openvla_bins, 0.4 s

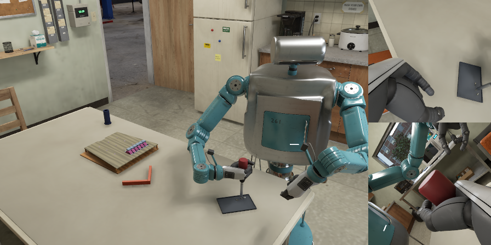R 287 179 1351, 76 -29 57, 65 37 -67, 0, tips 35 65 102, 20 39 66, 5 39 65. L 374 242 1149, -8 30 95, 65 -71 28, 14, tips 15 -26 124, 15 -68 125, 7 -44 74. Base. Camera 899, -3 -90 -43

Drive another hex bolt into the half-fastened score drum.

128 134 130 128 128 128 0 128 128 128 128 128 128 128 128 128 128 128 128 128 128 128 38 128 128 128 128 128 128 128 128 128 128 128 128
